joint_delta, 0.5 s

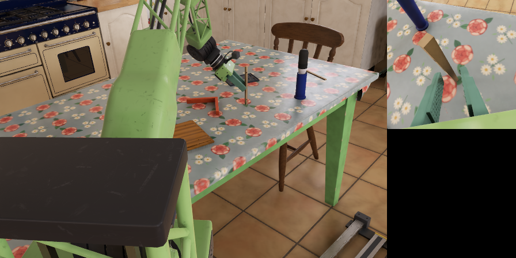R joints 1 56 87 -56 57 133, 960 -192 73, -5 -70 -71, -100 8 0, 30. Torso joints 609. Base. Camera -324 -198 633, 85 15 -50, 13 -99 -7

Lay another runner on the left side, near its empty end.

R509541388636651542500 B500500500
